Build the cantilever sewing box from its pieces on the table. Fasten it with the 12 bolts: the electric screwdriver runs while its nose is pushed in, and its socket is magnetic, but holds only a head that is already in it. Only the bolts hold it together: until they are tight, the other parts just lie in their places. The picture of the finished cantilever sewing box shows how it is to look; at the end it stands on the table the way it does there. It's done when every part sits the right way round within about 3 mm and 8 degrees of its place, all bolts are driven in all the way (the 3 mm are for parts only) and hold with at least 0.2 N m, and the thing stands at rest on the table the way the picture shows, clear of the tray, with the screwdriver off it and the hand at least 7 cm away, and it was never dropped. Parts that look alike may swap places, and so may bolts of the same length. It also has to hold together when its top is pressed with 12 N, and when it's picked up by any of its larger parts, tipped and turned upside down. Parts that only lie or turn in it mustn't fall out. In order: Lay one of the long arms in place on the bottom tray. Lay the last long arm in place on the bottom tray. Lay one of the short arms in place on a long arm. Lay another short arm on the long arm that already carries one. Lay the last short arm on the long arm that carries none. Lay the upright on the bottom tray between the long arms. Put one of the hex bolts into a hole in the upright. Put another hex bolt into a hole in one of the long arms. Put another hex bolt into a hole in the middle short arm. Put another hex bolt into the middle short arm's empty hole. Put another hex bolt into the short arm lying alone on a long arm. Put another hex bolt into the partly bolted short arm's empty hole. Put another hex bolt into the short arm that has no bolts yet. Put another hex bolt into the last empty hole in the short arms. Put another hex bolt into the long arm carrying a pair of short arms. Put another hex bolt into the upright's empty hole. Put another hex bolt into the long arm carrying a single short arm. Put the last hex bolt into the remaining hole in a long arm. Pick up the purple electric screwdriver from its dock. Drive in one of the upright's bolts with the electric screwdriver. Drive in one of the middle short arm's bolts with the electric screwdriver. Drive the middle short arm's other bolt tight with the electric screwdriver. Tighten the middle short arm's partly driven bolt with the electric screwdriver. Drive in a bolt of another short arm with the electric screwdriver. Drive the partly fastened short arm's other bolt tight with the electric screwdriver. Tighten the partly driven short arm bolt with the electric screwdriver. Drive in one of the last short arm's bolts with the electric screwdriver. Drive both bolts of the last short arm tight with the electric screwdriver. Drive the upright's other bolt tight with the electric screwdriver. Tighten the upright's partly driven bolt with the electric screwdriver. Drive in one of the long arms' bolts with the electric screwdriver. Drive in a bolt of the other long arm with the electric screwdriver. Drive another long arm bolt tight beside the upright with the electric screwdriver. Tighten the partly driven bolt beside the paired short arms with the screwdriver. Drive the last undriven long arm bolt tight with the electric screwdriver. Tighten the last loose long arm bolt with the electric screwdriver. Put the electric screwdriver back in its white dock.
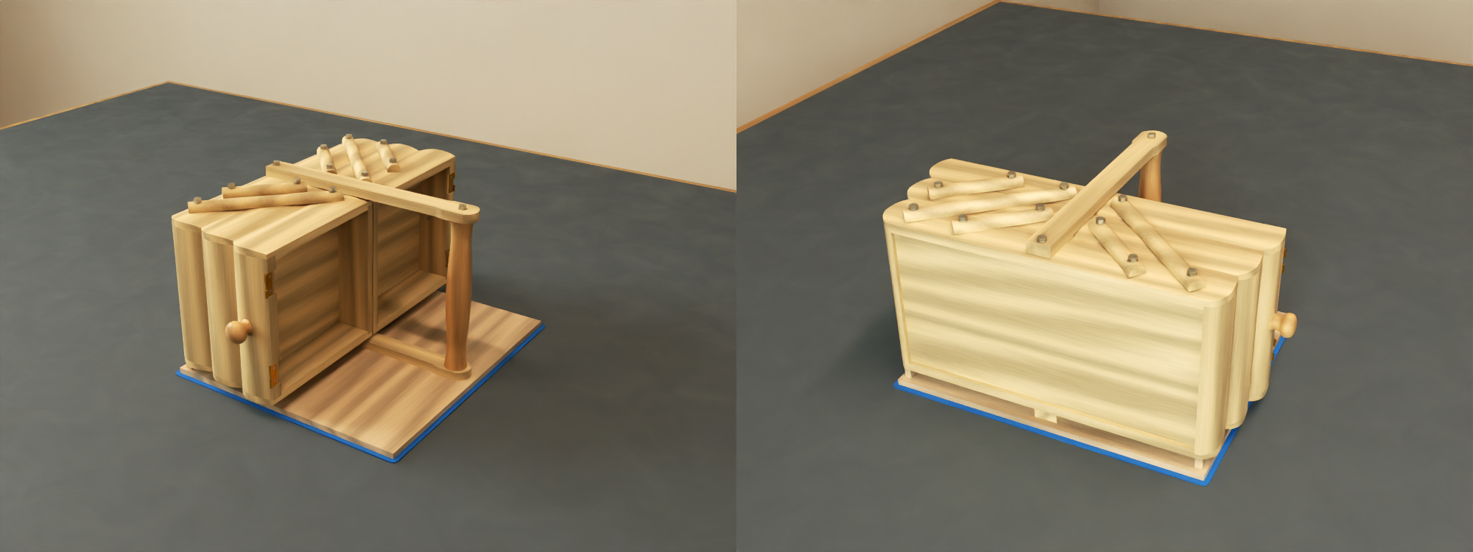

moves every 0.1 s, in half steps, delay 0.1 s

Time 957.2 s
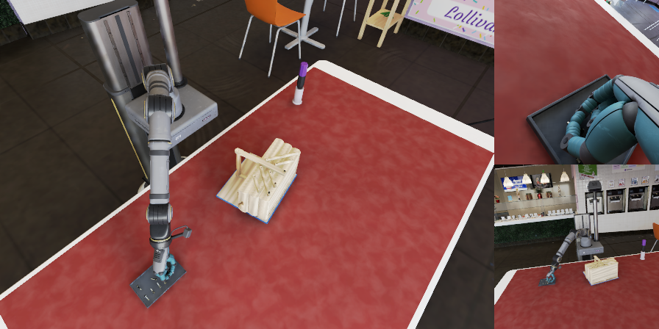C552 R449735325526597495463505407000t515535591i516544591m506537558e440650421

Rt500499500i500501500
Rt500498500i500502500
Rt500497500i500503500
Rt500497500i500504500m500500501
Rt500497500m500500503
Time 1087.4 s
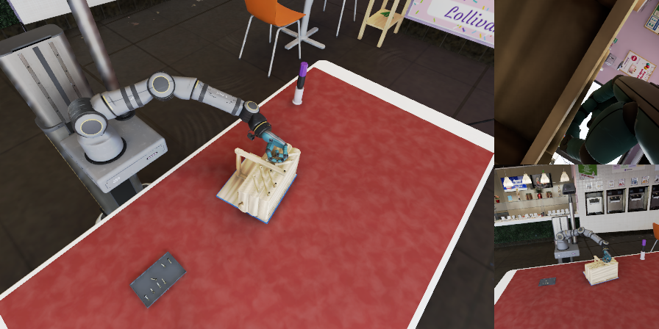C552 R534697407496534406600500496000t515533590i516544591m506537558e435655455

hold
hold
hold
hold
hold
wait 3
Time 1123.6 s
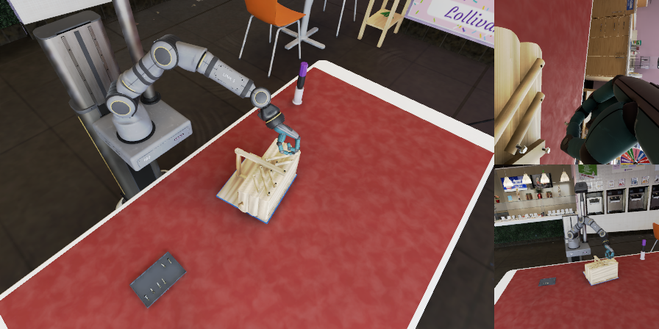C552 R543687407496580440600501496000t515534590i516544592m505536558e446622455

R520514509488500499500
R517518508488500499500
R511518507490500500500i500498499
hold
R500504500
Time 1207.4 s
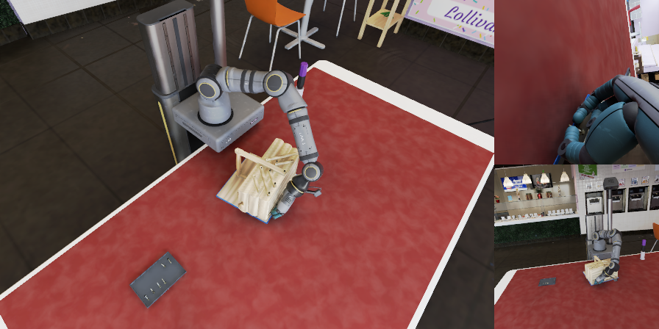C552 R534736381463590522449500414001t515529590i515549591m506536560e534650454

Rt500499501m500500501
Rt500501501i500500502
Rt500501500i500499500
Rt500503499i500498499m500500498
Ri500498499m500500497
hold
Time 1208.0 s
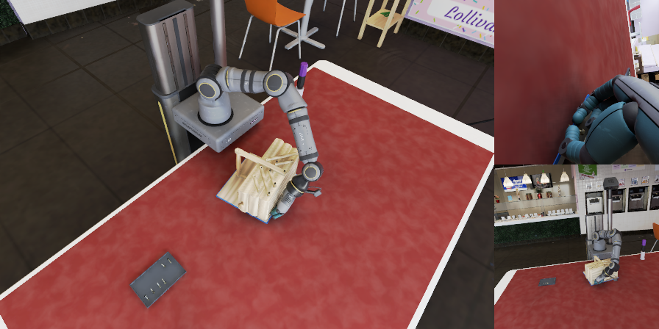C552 R534736381463590522449500414000t514531590i516548590m506537561e534650454

Rm500500497
Ri500499500m500500497
hold
Rt500501500m500500498
hold
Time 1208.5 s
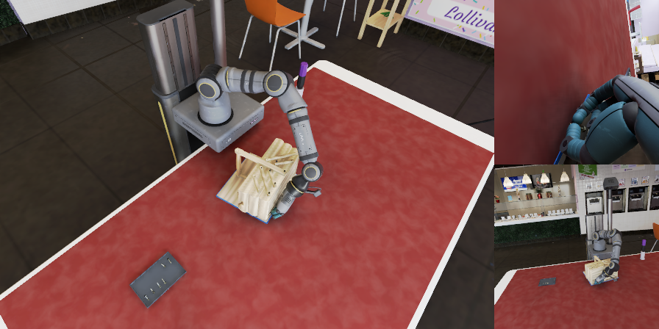C552 R534736381463590523449500414000t515533589i516547590m505537557e534650454

Ri500499500
Rm500500499
hold
hold
Rt500501500
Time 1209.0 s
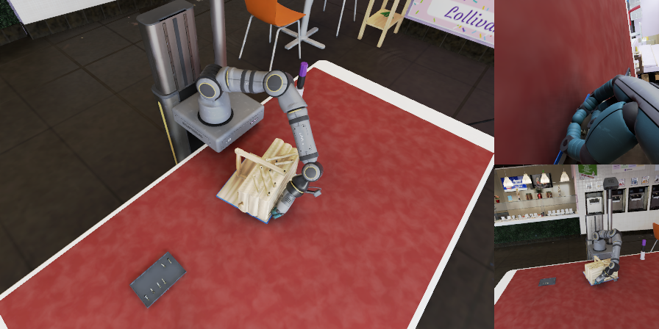C552 R534736381463590523449500414000t515533589i516546590m505537556e534650454

hold
hold
hold
Ri500499501
hold
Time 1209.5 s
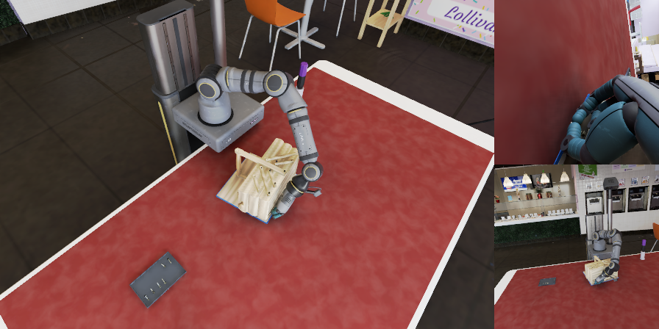C552 R534736381463590523449500414000t515534589i516546590m505537556e534650454

Ri500499500
Rt500501500i500499500
hold
hold
hold
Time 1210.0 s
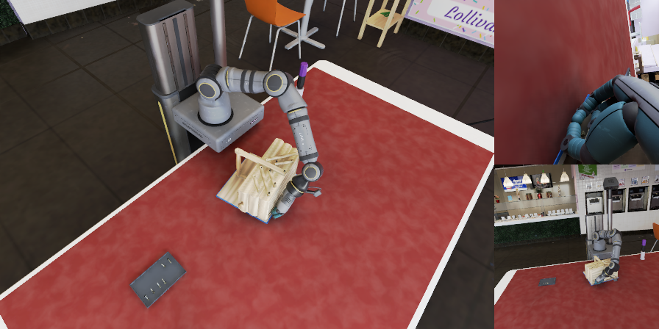C552 R534736381463590523449500414000t515534589i516546590m506537556e534650454

hold
Ri500498500
hold
hold
hold
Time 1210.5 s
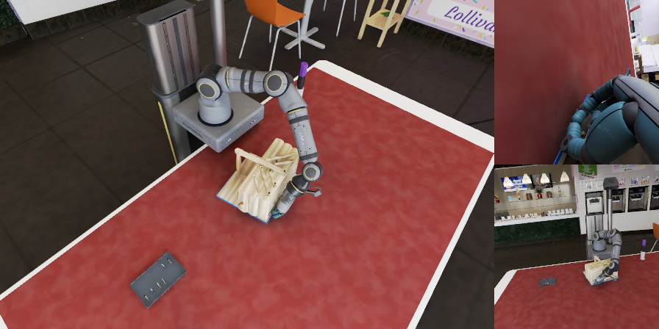C552 R534736381463590522449500414000t515534590i516545591m506537556e534650454

Rt500502499
hold
hold
hold
hold
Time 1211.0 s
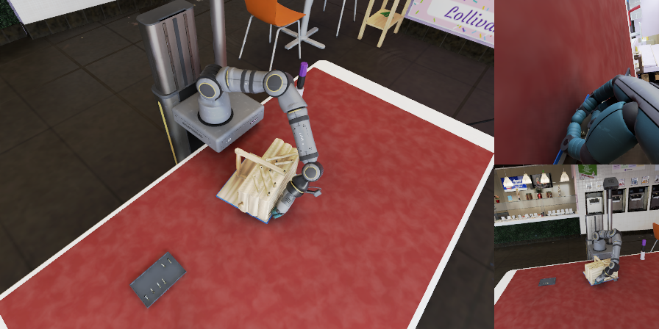C552 R534736381463590522449500414000t514534590i516545591m506537556e534650454

hold
hold
hold
hold
hold
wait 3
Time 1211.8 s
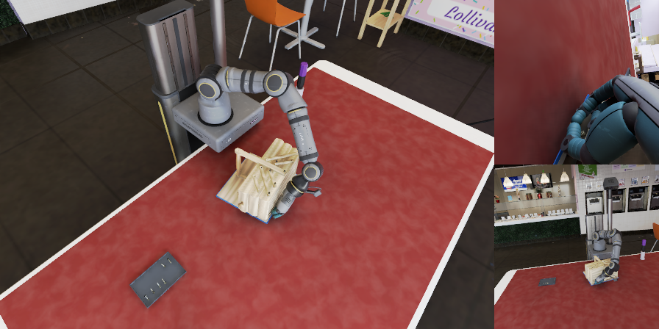C552 R534736381463590522449500414000t514534590i516545591m506537556e534650454

hold
hold
hold
hold
hold
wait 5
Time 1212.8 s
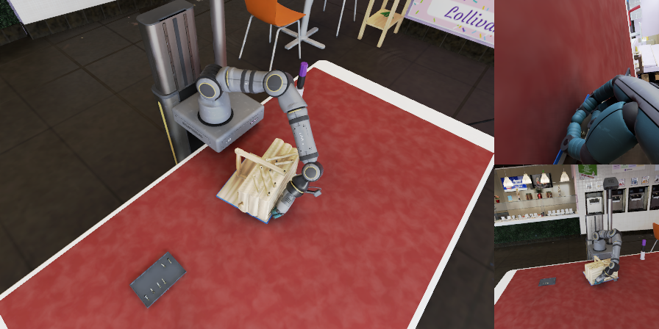C552 R534736381463590522449500414000t514534590i516545591m506537556e534650454

hold
hold
hold
hold
hold
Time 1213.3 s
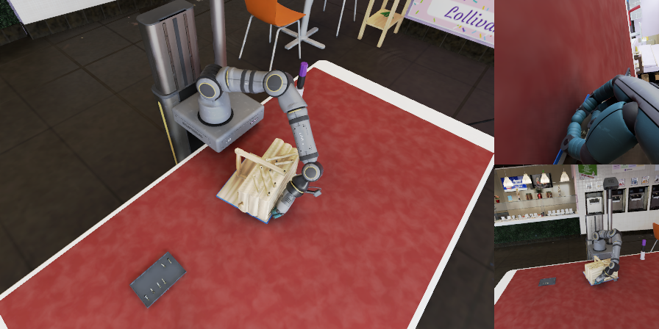C552 R534736381463590522449500414000t514534589i516545591m506537556e534650454

hold
hold
Ri500498499
hold
hold
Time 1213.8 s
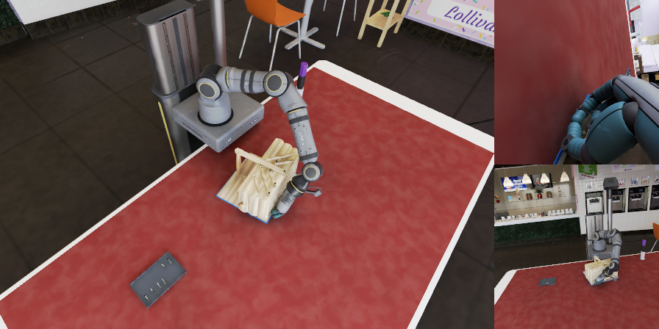C552 R534736381463590522449500414000t514534589i516545590m506537556e534650454

hold
R500500500
hold
hold
hold
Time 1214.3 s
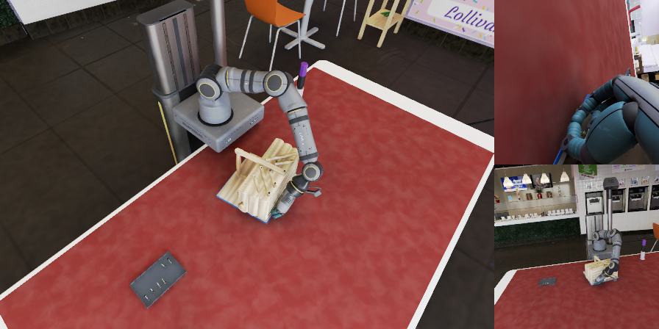C552 R534736381463590523449500414000t514534589i516545590m506537556e534650454

R500500500
hold
hold
Rt501501500
hold
hold
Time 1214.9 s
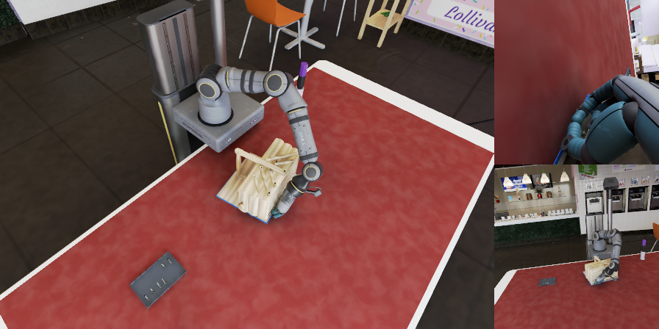C552 R534736382463590523449501414000t514534589i516545590m506537556e534650454

hold
hold
hold
Rt500501500
hold
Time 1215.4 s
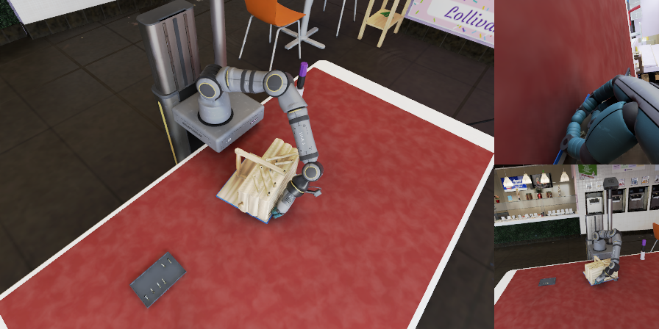C552 R534736382463590523449500414000t515534590i516545590m506537556e534650454

hold
hold
hold
hold
hold
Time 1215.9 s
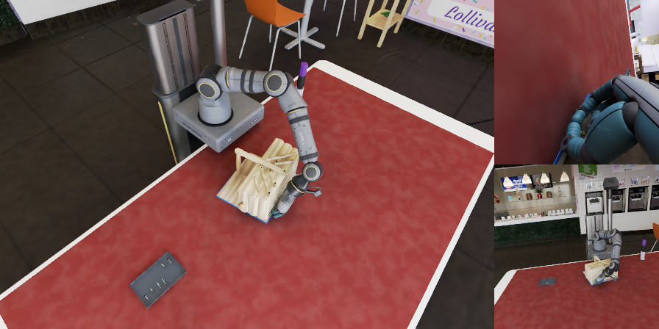C552 R534736382463590523449500414000t515534590i516545591m506537556e534650454

R500500498
R505500497
R510498494
R514498491
R517496488
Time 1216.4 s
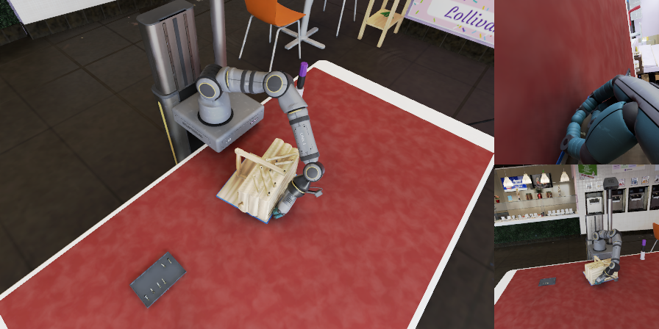C552 R535736381463590523449501414000t515534590i516545591m506537556e534650453

R520494486
R520494486
R522492487m500500501
R514494491
hold
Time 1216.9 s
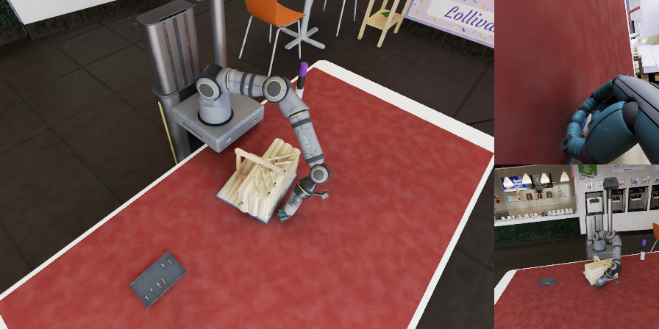C552 R540735378463590523449500414000t515534590i516545591m505537556e533653451

hold
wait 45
R501498496
R511490490497500495500
R518484484495500488500
R524482479490502481500
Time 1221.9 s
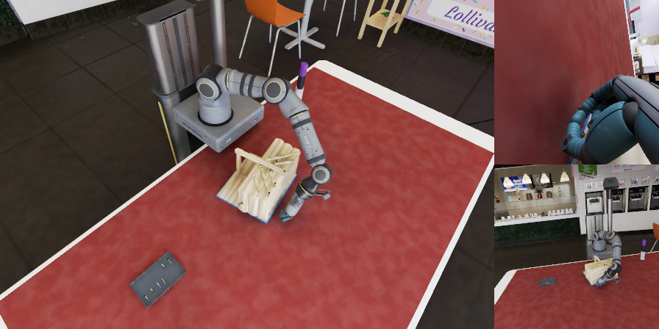C552 R542734377464591522449500414000t515534590i516545591m505537557e533654450

R524486479490502481500
R522488478491502479500
R522488478491500479500
R521490480489500479500
R523492481488502481500
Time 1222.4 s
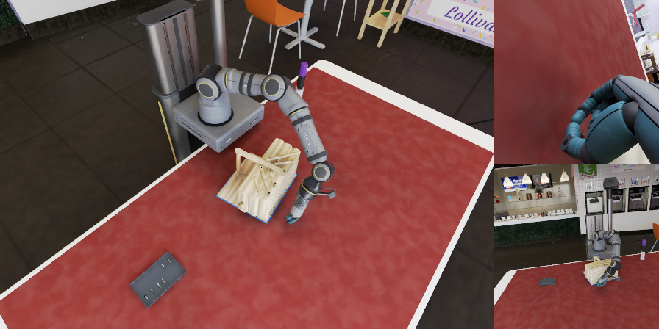C552 R547731372479597515448502414000t515534590i516545591m505537557e532651449

R523494481488502481500
R519494480490502481500
R517496479491500479500
R519498482491502479500
R519500482489502479500
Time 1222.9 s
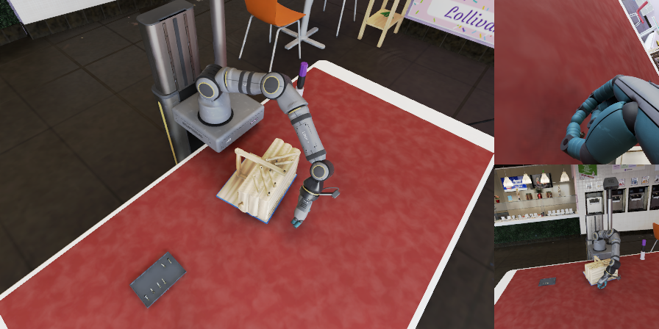C552 R553730368494600507448503415000t515534590i516545591m505537557e531649449

R519500482488502481500
R517500479490500481500t499502499
R517502481490500481500
R517504481490502481500
R516506485490502481500
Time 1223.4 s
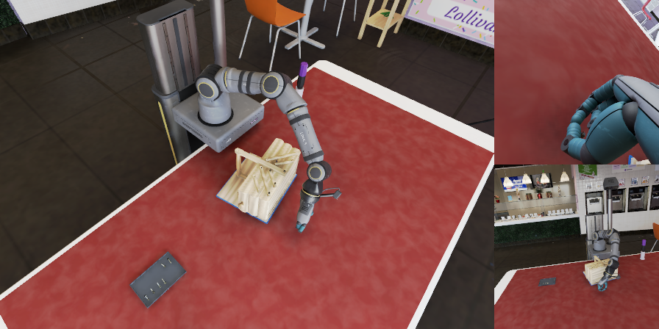C552 R558730363509600499447504415000t514534590i516545591m505537557e531648449

R516508485490502481500
R511512488490500483500
R509516490491500486500
R506518491493500488500
R503514495
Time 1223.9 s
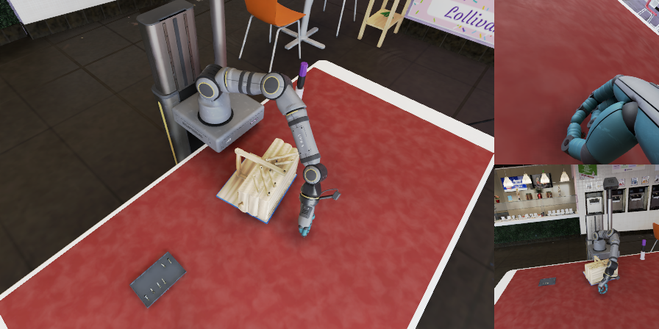C552 R561733360522597491447505415000t514534590i516545591m505537557e532649449

Rt501501499
hold
hold
hold
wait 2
R500506500
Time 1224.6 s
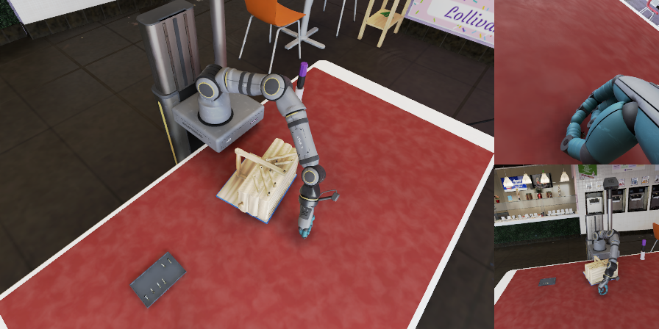C552 R562734360524597490447505415000t515534590i516545591m505537557e532650449

R500512500
R500512498500500498500
R500506498
hold
hold
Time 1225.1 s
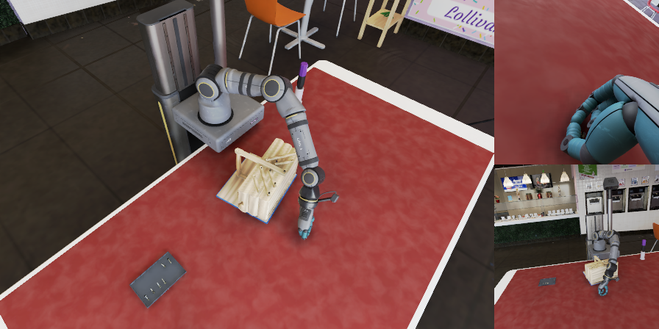C552 R562736359525596490447505415000t515534590i516545591m505537557e532651449

hold
hold
Rt500501500i500499500
hold
Rt500499500i500501500
hold
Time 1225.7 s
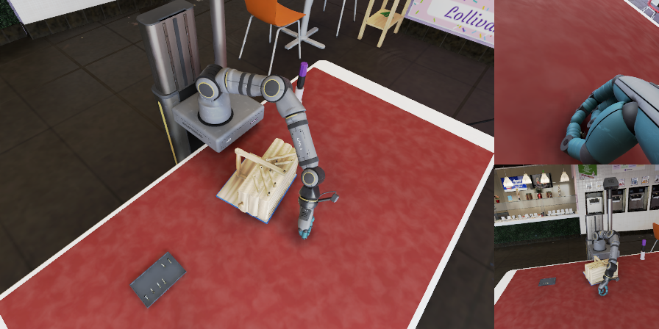C552 R562736360525596490447505415000t515534590i516545591m505537557e532651449

Rt500498500i500502500
Rt500498500i500502500m500500502
Ri499502501m500500504
Rt500498501i499502501m500500504
Rm500500503
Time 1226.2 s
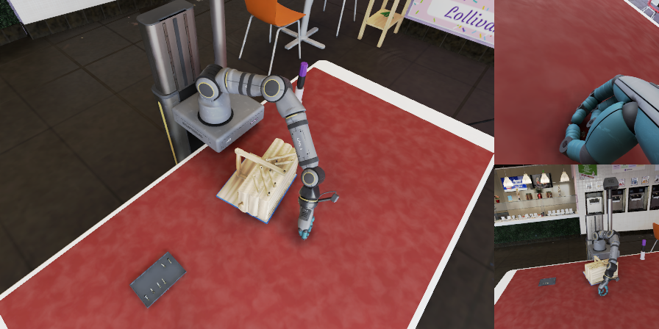C552 R562736360525596490447505415000t514532590i516547591m505537558e532651449

Ri500501500
Rm500500502
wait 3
R498492501
R496480501
R488474507
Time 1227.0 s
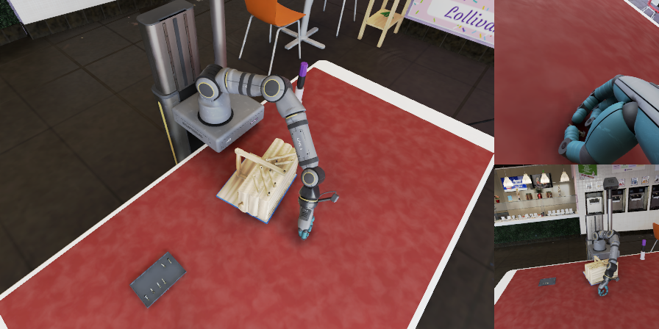C552 R562736360525596490447505415000t514530591i515549591m505536562e532651449

R476476513
R471484518
R474488516
R483494510
R493496504
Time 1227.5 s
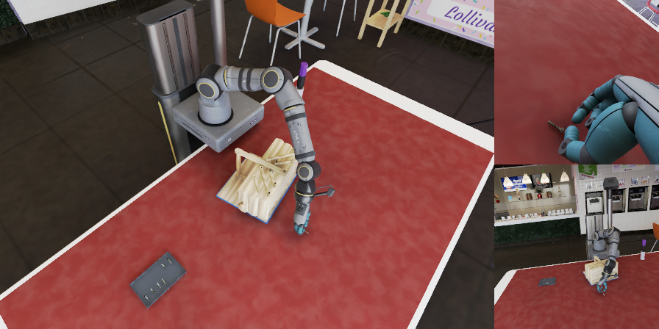C552 R557731362525596490447505415000t514530591i515549591m505536562e531644452

hold
hold
hold
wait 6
R505502497500502502500
R517510490498504501500
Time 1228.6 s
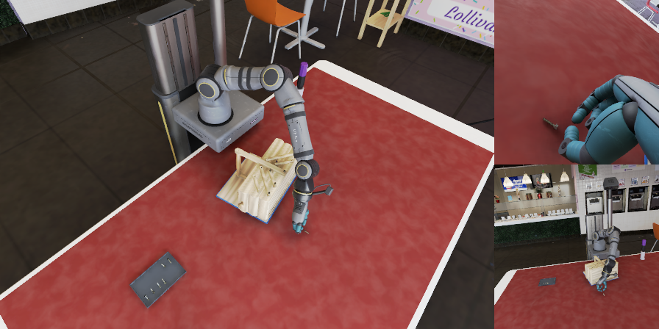C552 R557731363525596490447505415000t514530591i515549591m506536562e531643452

R524518485497506503500
R520526484498506501500
R513526489498504501500
hold
hold
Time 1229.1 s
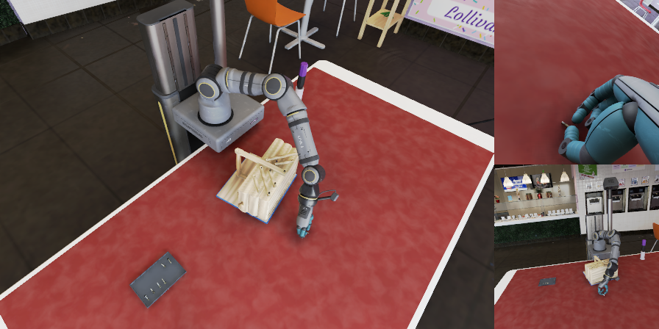C552 R561736360523597488444503417000t514530591i515549591m505536562e533651451

hold
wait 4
R500502500
R500504500
R498506500
R498506500
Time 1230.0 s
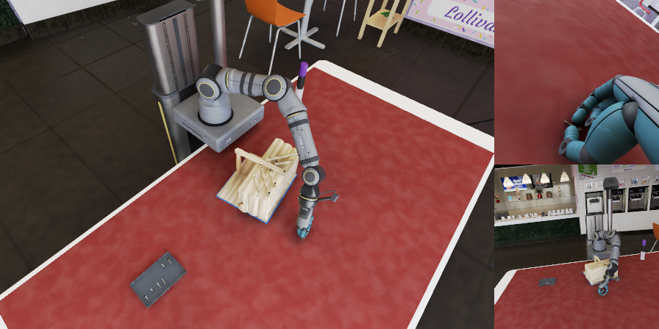C552 R561736360523597488444502417000t514530591i515549591m506536562e533652451

R498508500
hold
R498508500
Rt500504501i500496501
hold
R498506500
R500506500t500503500i501496500
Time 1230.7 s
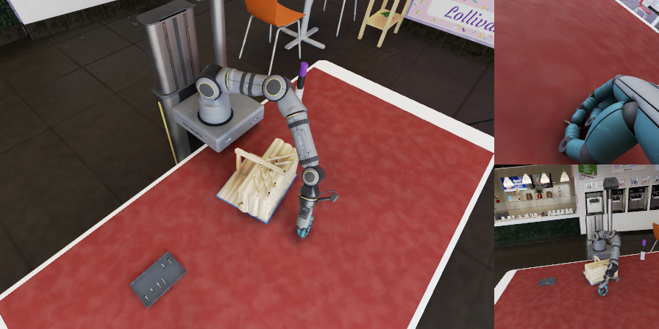C552 R561737360523596487444502417000t515533590i516546592m506536562e533652451

R500506500t499500499i500499499
Rt500500499i500499499m500500498
hold
Rm500500497
hold
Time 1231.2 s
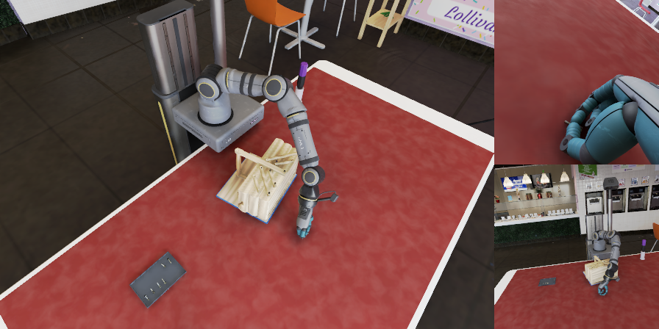C552 R561737360523597487444502417000t515533590i516545591m506537560e533652451

Rm500500498
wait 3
R500500500
R500490502
R500480502
R500472500i500499500
R500472500
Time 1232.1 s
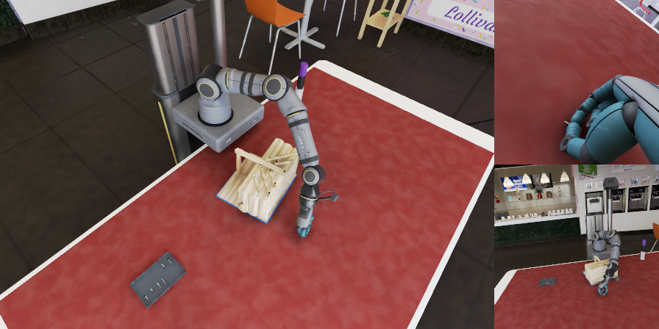C552 R561735361523597488444502417000t515533590i516545591m506537559e533651451

R500482500
Rt500501500
hold
hold
hold
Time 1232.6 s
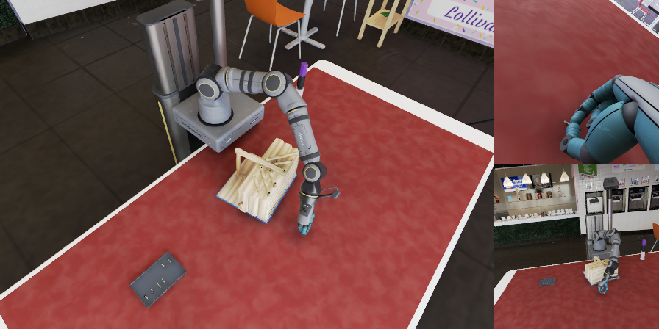C552 R561732361523597488444502417000t515533590i516545591m506537559e533649452

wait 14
R498492500
R498478501501496502500
R496458509504490507500
R494440523508480516500
R491428537513472524500
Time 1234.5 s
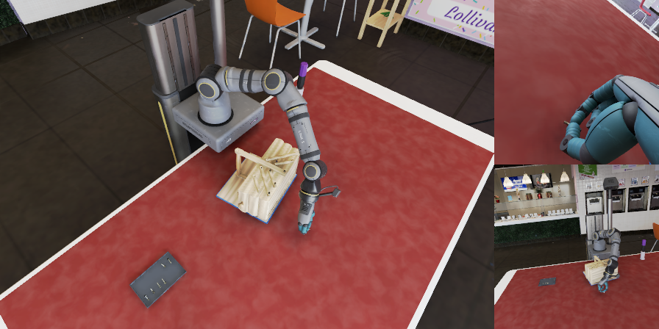C552 R560728361522597489446502416000t515534590i516545591m506537559e532646452

R488422551515464530500
R484420558514460534500
R482420566512458536500i500498499
R481422570511458540500
R481426573509456541500
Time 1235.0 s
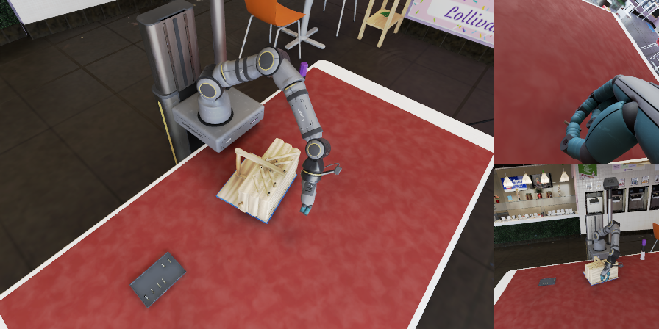C552 R557712373500600501470501405000t515534590i516545591m506537559e527630459

R480430575506454543500
R479434579502454544500
R479440579500456543500
R480448575496456542500
R481456572495458540500
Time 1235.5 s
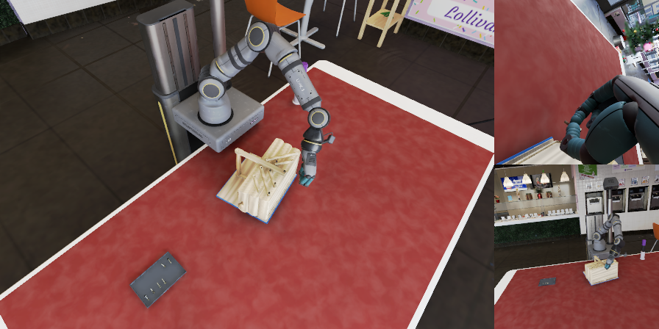C552 R552696390468595499505501400000t515534590i516544591m506537559e519617473

R480466569491460539500
R480476565489462537500
R482488559488462534500
R486502550489466530500
R490516535491476520500
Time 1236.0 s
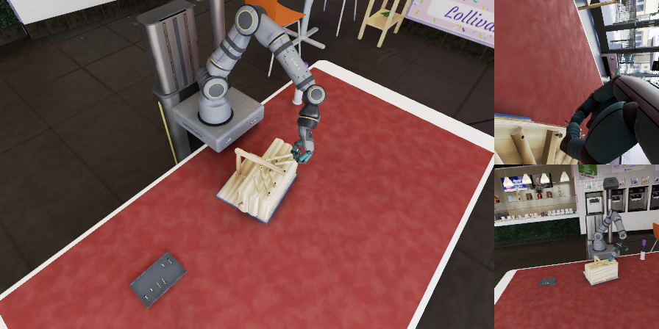C552 R547688405446581478536499407000t515534590i516544591m506536559e509610484

R493520521495488513500e503510523
R496516507
hold
hold
hold
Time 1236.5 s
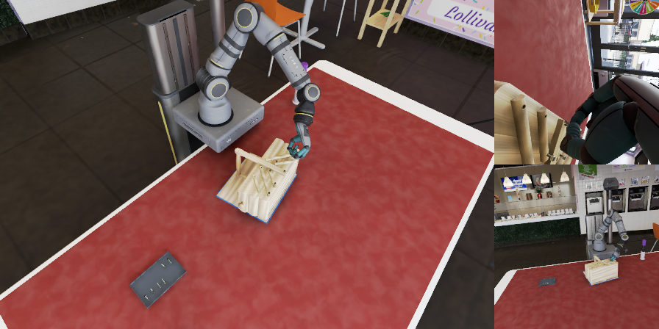C552 R545691410440574469546500411000t515534590i516544591m506536559e508611488

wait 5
R500500500500498500500
hold
hold
R500498498497500505500
R502498499492500515500
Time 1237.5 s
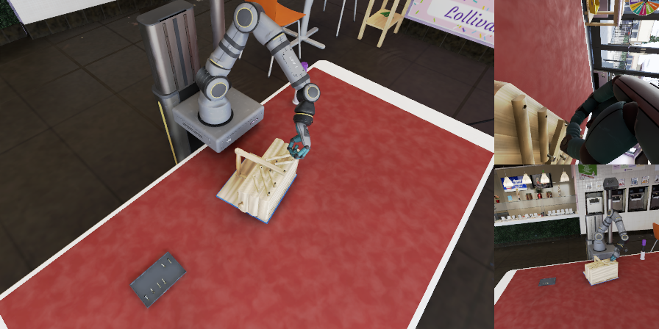C552 R545691410441574468547500412000t515534590i516544591m506536559e508611488

R504498499488500524500
R504500501485500527500
R504500501485500529500
R502500500484500531500
R504500501484500531500
